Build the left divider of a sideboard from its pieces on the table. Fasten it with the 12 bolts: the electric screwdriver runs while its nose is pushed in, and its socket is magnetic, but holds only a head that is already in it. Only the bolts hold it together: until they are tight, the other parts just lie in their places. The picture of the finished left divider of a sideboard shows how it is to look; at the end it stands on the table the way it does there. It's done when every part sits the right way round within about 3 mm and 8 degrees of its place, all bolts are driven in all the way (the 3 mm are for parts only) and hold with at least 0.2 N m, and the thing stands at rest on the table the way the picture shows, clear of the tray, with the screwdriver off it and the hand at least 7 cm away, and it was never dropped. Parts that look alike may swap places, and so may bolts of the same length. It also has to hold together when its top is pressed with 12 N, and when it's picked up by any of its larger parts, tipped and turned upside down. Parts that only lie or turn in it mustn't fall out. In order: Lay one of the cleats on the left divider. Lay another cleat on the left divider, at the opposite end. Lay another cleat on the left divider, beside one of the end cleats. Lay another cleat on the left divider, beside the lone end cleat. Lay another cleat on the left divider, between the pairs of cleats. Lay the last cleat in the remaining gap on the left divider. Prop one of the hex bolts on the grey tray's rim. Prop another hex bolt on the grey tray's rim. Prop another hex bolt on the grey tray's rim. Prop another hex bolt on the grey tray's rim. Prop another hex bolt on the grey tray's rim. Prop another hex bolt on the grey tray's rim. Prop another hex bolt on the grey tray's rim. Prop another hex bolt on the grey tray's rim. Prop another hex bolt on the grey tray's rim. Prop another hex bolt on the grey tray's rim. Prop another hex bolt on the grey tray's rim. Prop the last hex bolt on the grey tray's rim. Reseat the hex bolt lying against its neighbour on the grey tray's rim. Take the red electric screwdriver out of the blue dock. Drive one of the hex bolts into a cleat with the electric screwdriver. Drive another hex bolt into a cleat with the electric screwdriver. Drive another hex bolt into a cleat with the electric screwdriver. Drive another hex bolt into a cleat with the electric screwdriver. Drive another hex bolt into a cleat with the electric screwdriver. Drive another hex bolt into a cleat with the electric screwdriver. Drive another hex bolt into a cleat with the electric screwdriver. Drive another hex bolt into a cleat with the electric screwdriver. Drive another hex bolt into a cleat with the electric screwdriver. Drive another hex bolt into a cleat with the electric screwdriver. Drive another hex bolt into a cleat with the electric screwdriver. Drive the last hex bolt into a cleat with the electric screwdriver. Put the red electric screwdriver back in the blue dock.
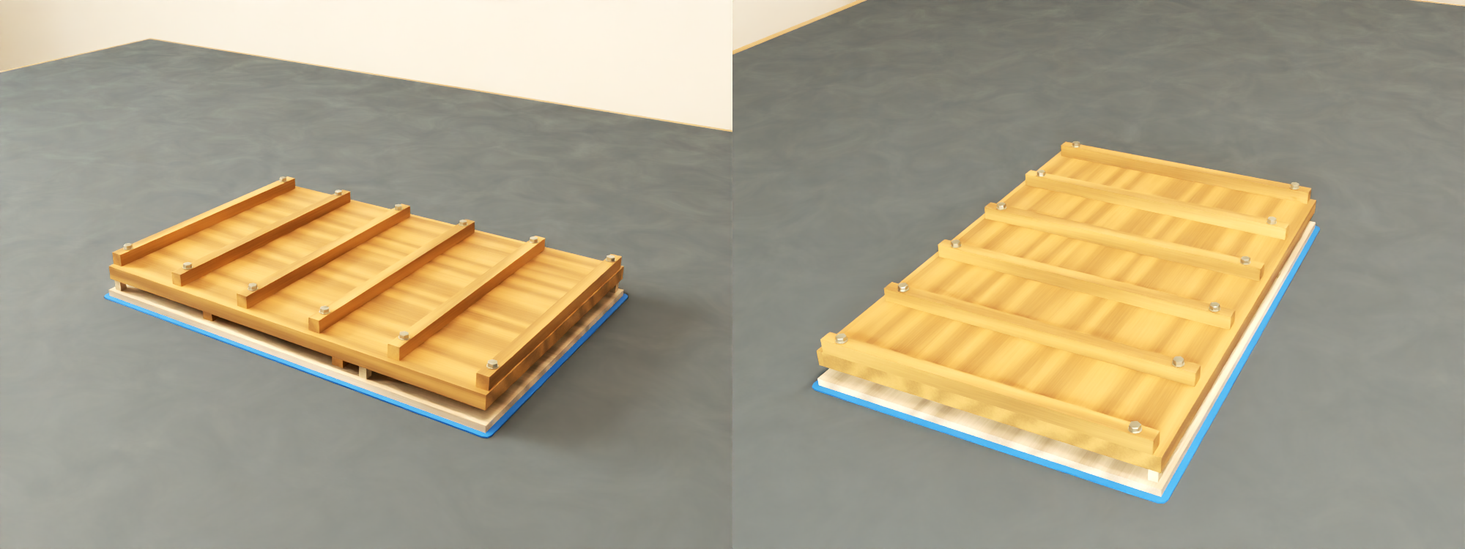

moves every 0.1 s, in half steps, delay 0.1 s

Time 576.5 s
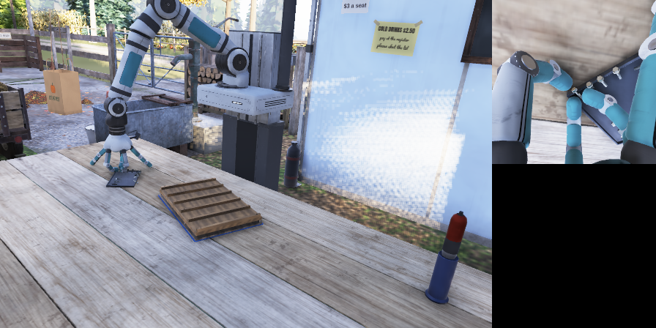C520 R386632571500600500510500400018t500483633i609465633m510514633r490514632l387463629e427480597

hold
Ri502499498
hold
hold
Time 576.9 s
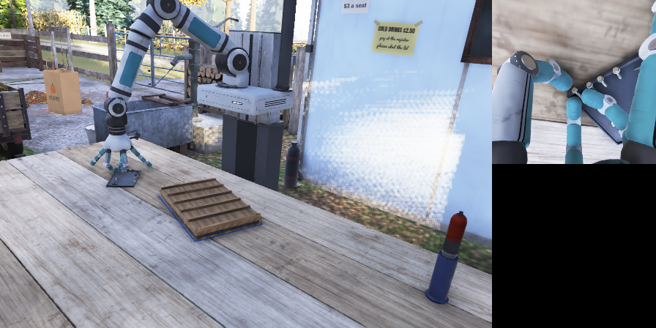C520 R386632571500600500510500400018t500483633i609465633m510514633r490514632l387463629e427480597

R501496502i504499496
R500492500
R500492494
R504496486i502499498
R504498486
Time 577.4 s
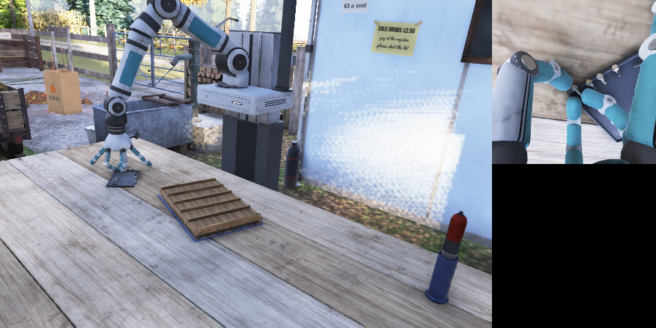C520 R385631571500600500510500400018t500483633i609465632m510514633r490514632l387463629e427479597

R501498491
R501498496i504499496
R499500498
hold
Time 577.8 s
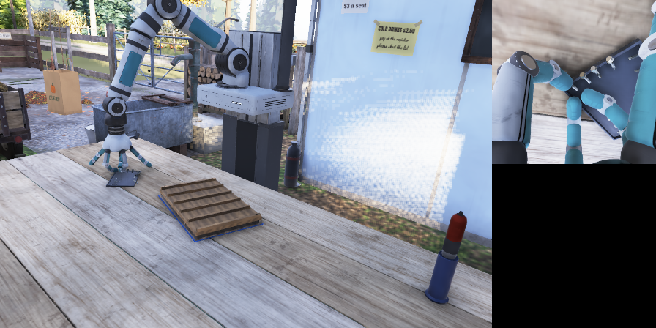C520 R386631568500600500510500400018t500483633i609465633m510514633r490514632l387463629e428480596

R500498500i502499498
R501496504
R500494506
Ri504499496
